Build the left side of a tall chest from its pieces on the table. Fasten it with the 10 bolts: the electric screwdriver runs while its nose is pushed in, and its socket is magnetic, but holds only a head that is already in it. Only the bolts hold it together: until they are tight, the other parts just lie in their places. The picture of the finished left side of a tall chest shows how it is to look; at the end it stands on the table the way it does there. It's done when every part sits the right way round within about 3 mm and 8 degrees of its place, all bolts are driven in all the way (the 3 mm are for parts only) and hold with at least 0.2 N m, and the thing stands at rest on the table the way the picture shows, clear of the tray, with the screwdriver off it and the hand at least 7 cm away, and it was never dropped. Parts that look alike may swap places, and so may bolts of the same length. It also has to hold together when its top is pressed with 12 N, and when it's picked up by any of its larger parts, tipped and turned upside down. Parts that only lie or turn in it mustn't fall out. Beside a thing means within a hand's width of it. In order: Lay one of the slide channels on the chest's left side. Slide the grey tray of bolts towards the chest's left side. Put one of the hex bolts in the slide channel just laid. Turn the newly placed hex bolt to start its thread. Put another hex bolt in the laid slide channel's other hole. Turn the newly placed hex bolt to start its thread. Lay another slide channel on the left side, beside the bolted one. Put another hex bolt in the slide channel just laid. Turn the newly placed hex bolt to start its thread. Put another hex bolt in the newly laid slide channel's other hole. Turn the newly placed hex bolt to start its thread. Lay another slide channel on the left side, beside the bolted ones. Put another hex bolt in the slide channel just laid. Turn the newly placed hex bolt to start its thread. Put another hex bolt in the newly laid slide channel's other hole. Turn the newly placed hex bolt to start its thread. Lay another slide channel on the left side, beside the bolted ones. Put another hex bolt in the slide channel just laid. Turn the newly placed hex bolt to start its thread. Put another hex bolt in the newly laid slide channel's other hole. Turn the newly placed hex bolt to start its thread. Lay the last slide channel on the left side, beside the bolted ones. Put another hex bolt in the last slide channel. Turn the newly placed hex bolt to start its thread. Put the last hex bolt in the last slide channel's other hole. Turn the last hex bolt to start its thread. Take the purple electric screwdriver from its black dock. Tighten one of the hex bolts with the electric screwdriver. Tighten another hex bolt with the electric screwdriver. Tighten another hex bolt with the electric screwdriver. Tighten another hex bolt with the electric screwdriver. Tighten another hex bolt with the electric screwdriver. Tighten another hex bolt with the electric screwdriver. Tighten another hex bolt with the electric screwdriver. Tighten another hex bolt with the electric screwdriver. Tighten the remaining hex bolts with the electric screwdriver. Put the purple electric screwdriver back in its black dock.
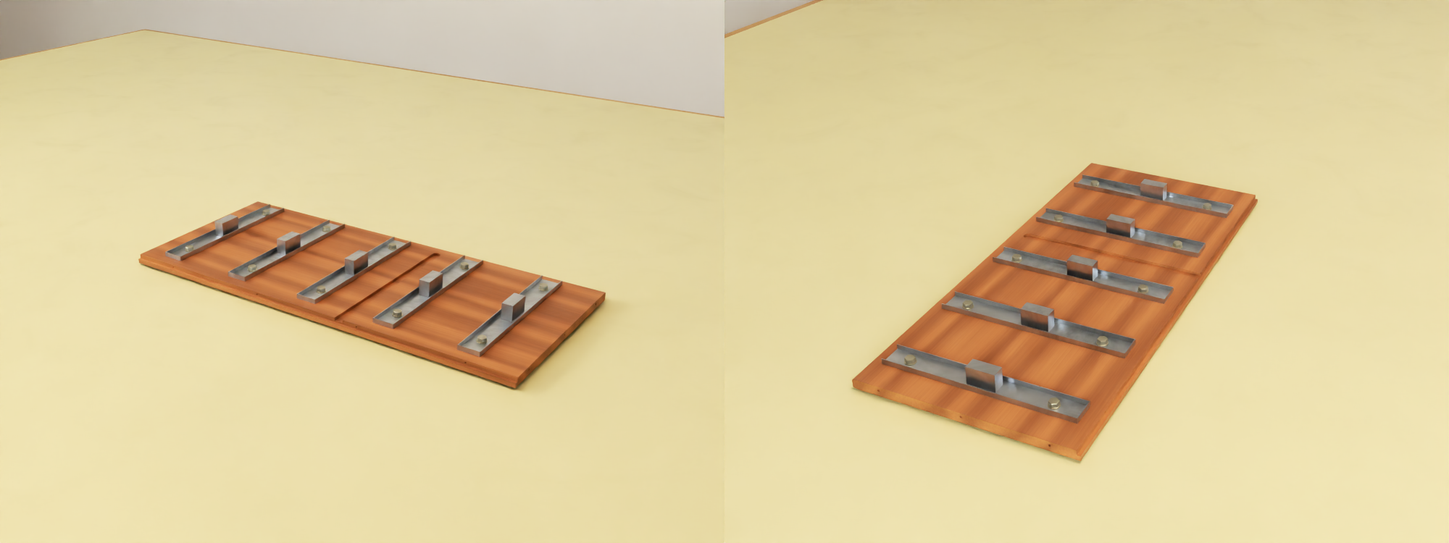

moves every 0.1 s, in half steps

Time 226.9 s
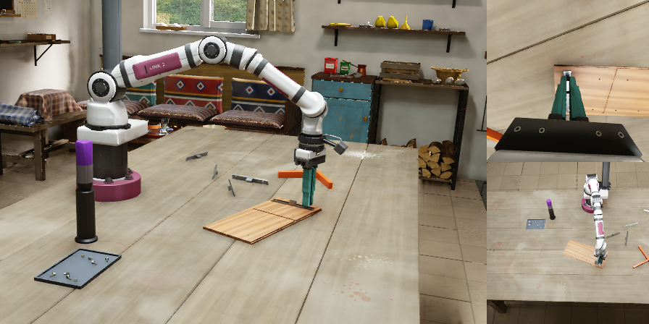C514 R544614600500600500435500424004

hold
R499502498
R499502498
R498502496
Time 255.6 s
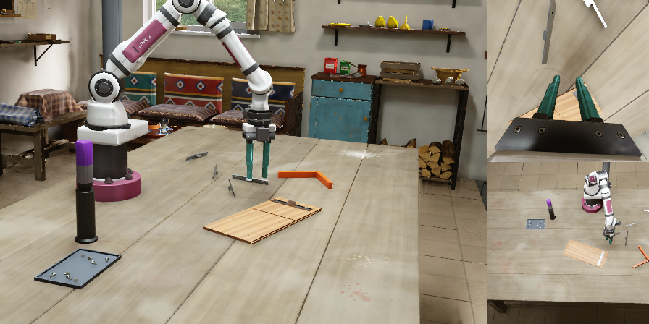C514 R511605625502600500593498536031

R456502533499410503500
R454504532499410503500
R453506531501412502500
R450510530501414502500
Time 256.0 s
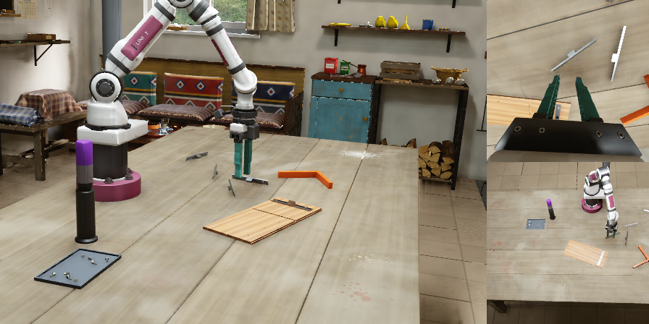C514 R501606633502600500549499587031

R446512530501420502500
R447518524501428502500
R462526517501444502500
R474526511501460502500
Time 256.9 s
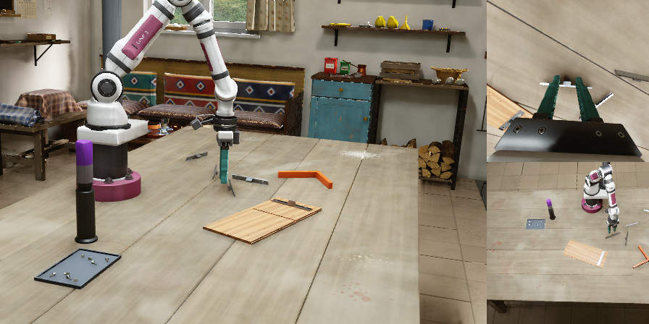C514 R489612639501600501489499599031

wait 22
R500502500
R500508500
R500512500500502500500
R499512498
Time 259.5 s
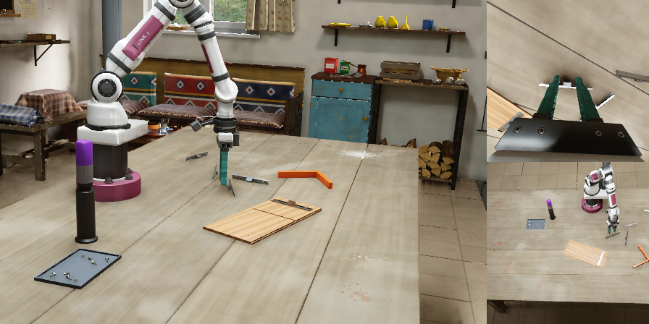C514 R489614639501600501489499599031

R499510498
R500512500
R503514501
R507510501
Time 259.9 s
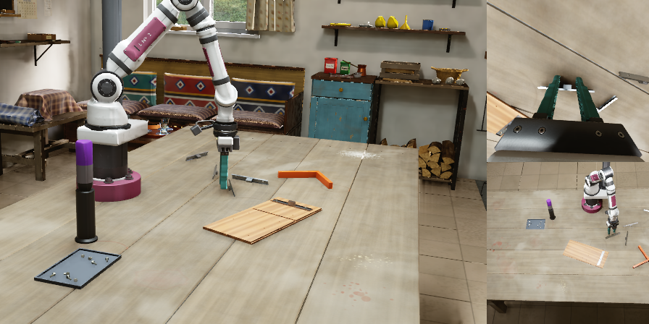C514 R490617639501600501490499599031

R512504501
R512502501
R513500500
R514500502
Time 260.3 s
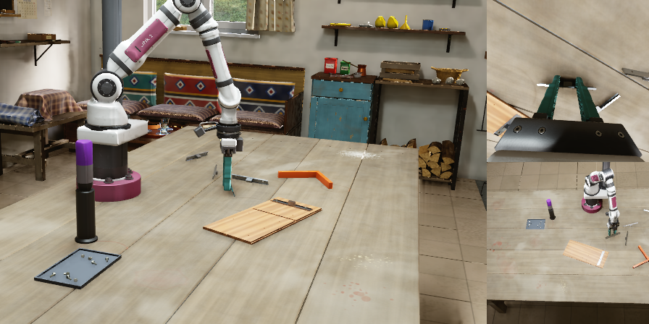C514 R492617639501600501490499599031

R513500503
R513500503
R512500501
R513500500
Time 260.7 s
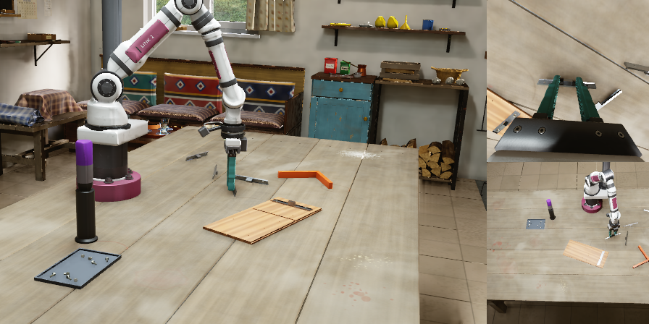C514 R495617639501600501490499599031

R514500502
R514500502
R512498501500500500500
hold
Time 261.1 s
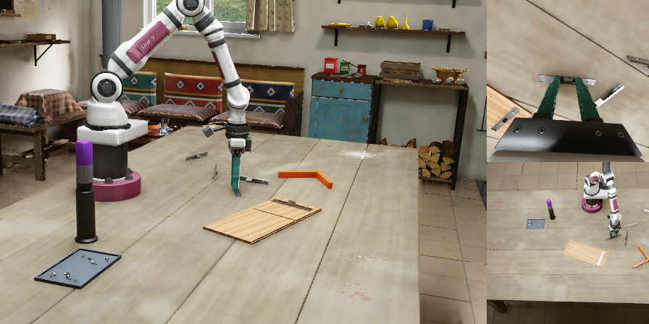C514 R498617639500600501490499599031

R503500501
hold
R500500500
hold
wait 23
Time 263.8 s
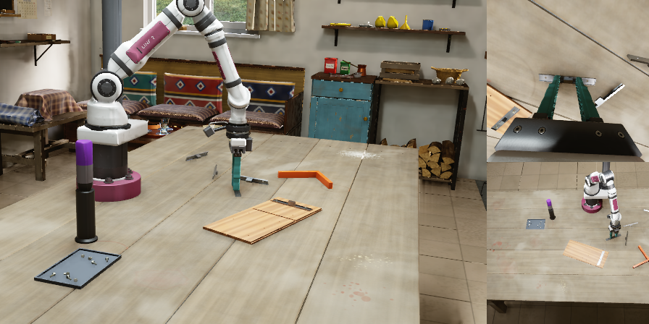C514 R498617640501600501490499599031

R500500500500500500495
R503502501
R504502500500498500500
R503502501
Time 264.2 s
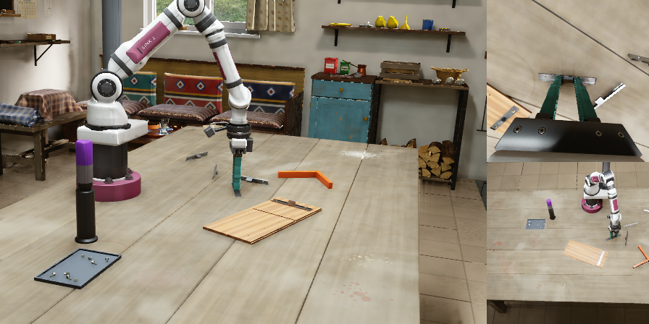C514 R499617640500600501489499599026

R500504500
R500504500
R500504500
R500500500
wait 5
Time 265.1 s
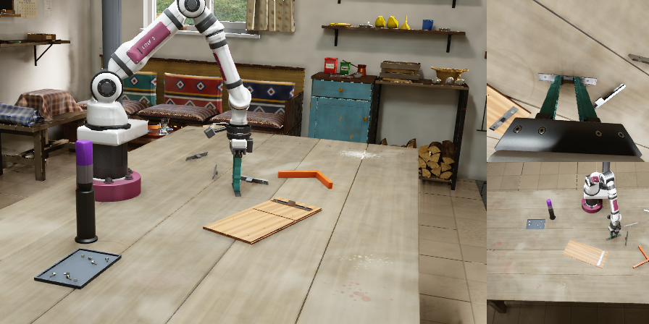C514 R499618640501600501489499599026

hold
R501498502
R501498502500500500473
R500498500
hold
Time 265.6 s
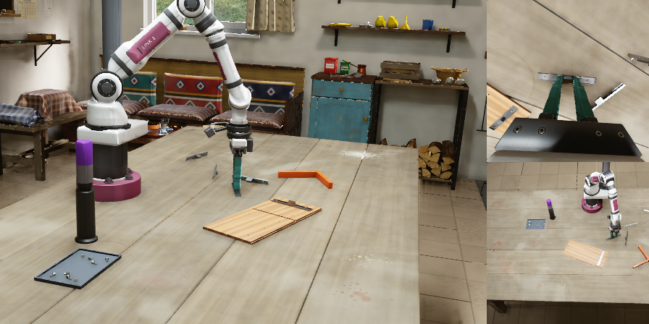C514 R499617640501600501489499599017

hold
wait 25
R502492499
R503470496500502500500
R509454487500516500500
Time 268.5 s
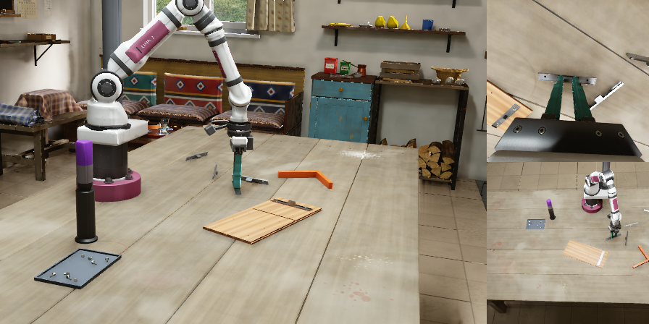C514 R499614639501600501489499599017

R525450465500542500500
R536454448498564501500
R539466440498578501500
R537478436498584501500
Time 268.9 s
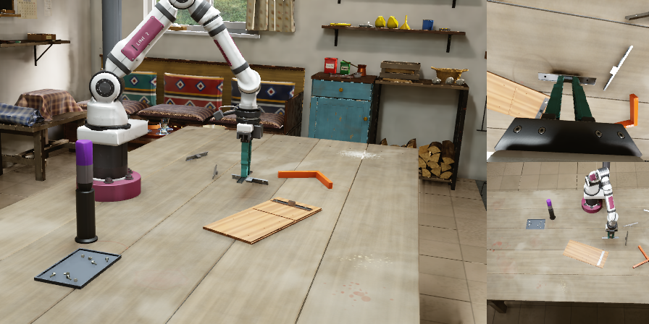C514 R505605629500600501533499594017

R533488436500586500500
R529494438499588498500
R528498441497588499500
R527500442498588501500
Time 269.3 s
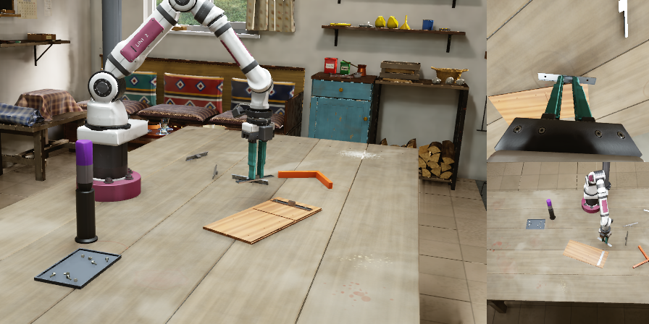C514 R512603616500600501584499554017

R526502440498588501500
R525504438497586499500
R528506436497586499500
R530512435499584498500
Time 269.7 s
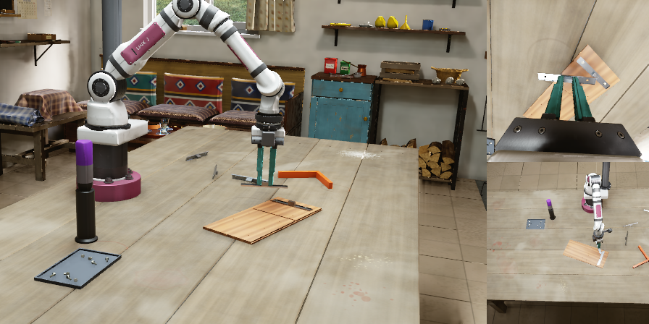C514 R516603604500600501600500500017

R532518435499578498500
R528526441497566499500
R520534461497548499500
R511532481497530499500
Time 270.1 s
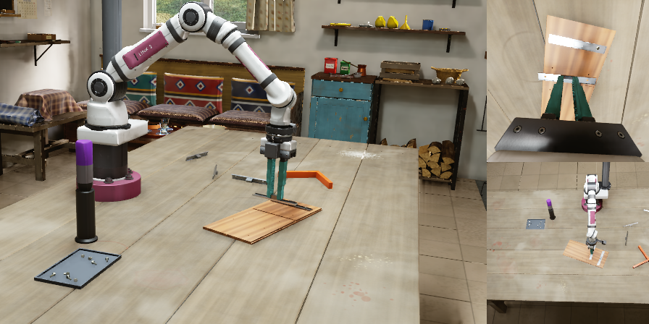C514 R523609591500600500583500445017

R504518494499514498500
hold
R500500500
R500500500
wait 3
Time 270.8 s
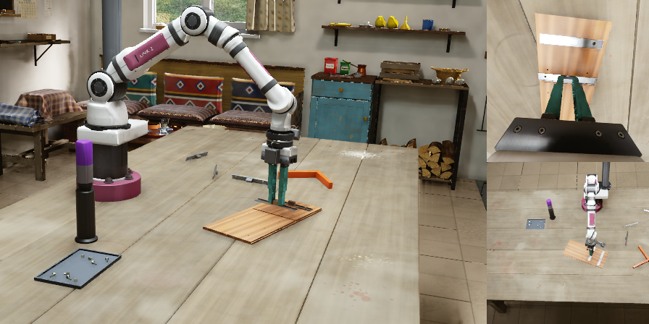C514 R523611590501600500580500440017

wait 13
R503502501
R504508504
R508514507
R509514509
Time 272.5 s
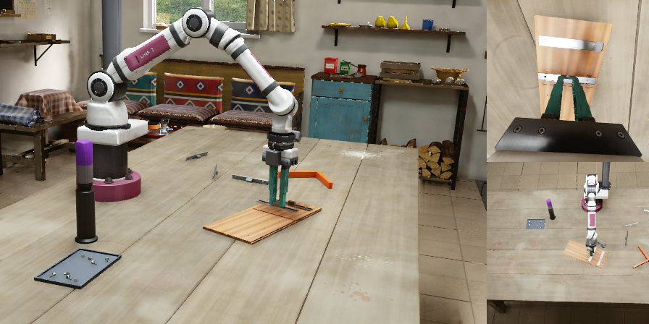C514 R524613591500600500580500440017

R505512506498500501500
R502512504
R501510502
R502506499
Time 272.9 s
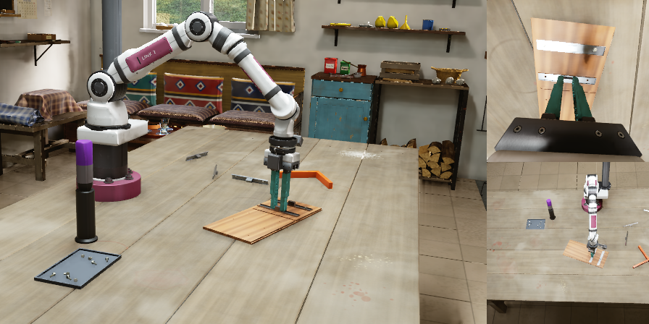C514 R525615592500600499580500440017

R502504499
hold
hold
hold
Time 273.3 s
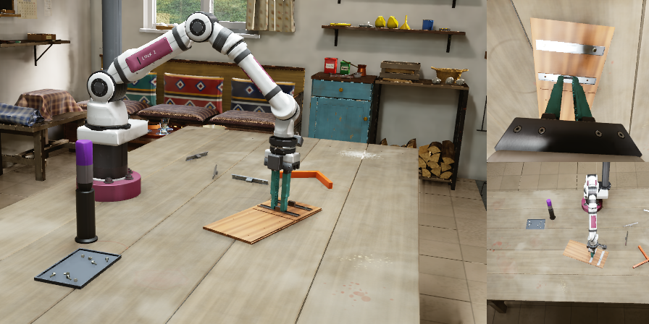C514 R525615592500600499580500440017

hold
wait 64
R500504500502500499515
R500504500502500499510
hold
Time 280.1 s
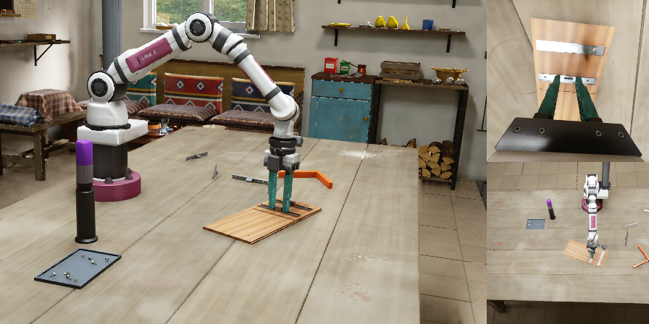C514 R525616592500600500580500440031

hold
hold
hold
R496496497
R491478491
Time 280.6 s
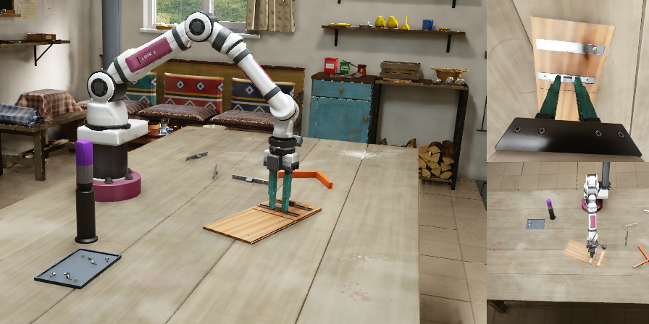C514 R524615591500600500580500440027

R479462481
R458466461498498501500
R441474445
R432480436498500501500
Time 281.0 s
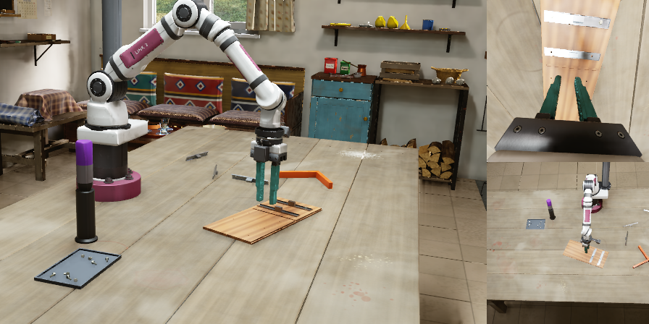C514 R515608582501600499580499441027

R428486433498500501496
R425490431498500501500
R422494430496500502500
R422498430495500503500
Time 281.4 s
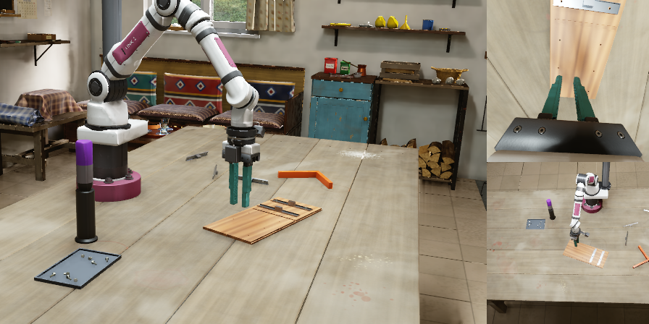C514 R498606567502600498580497441023

R425500431
R425500431496500502500
R423500432495500503500
R421500432495500503500
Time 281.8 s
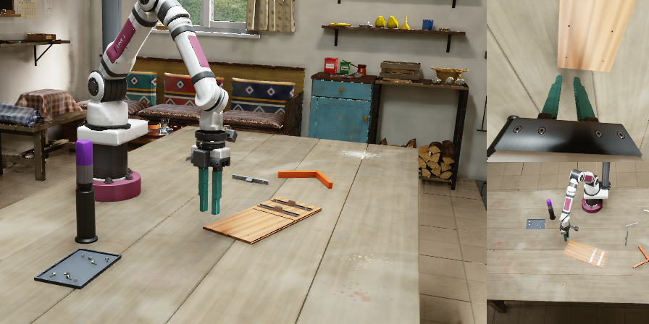C514 R481606552502600495581496441023

R421500432495500503500
R423500432495500503500
R424498429496500504500
R425498428496500504500
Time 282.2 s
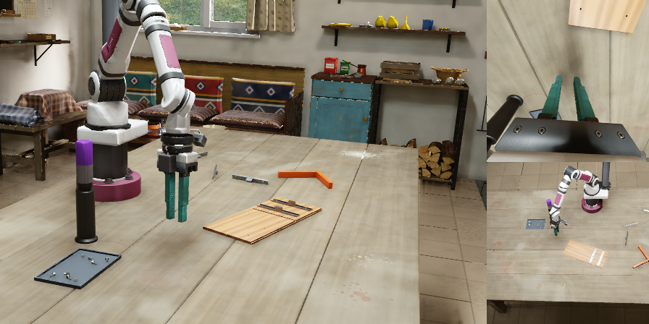C514 R465606537501600493581495441023

R426500430494500505500
R425502431
R425504431496500506500
R425504431496500506500
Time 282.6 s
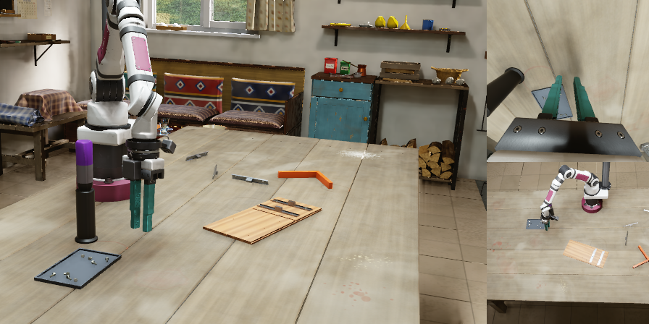C514 R448606522498600491581496441023

R425504431496500504500
R425506431496500504500
R424508429496500506500
R425510428496500506500
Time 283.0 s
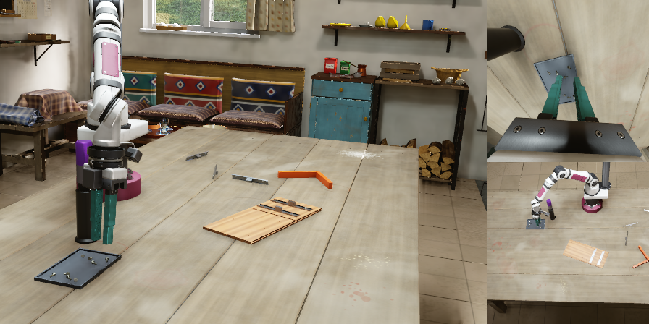C514 R432607507496599490581498442023

R427512431496500506500
R433516438
R442520447497500504500
R457526464497500504500
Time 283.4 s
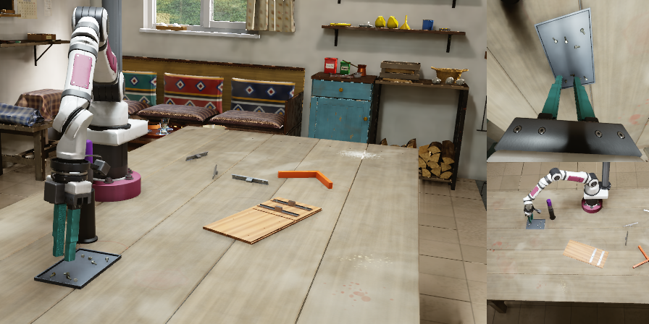C514 R418611495493599489581499442023

R476528479
R490518489
hold
hold
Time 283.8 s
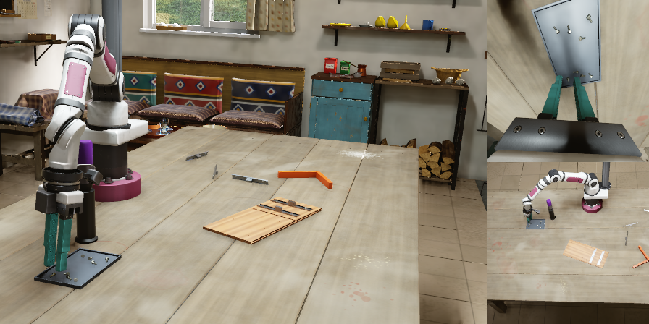C514 R416614493492599488581499442023

hold
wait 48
R500500500500496500487
R498504501500490500500
R500506500500486500500
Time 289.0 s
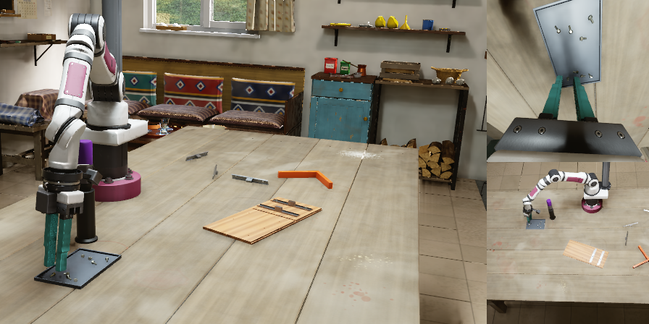C514 R416615493493599488583499445014

R500506500500486500500
R499508498500488500500
R499510498
R502508499
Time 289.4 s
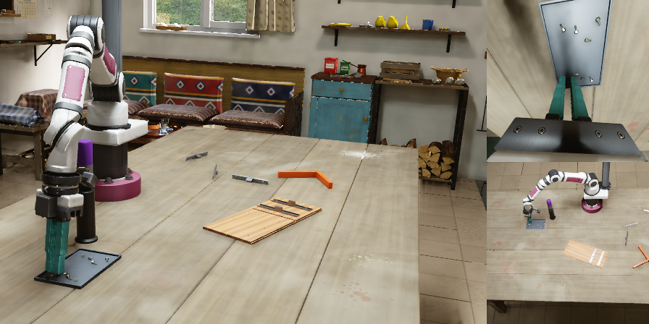C514 R416616492494599487588499452009

R502506499
R500506500
R499506503
R499504503
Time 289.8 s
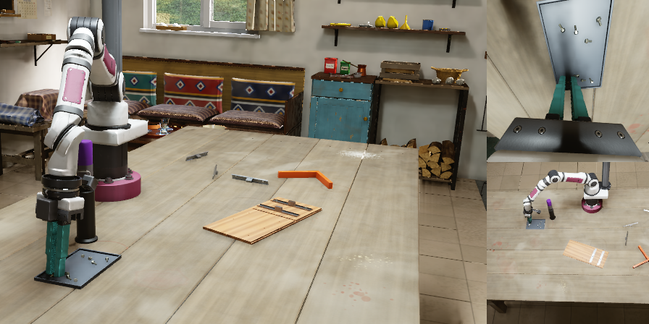C514 R416618492494599487587499452009

R500500500
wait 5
R500500500500500500490
hold
hold
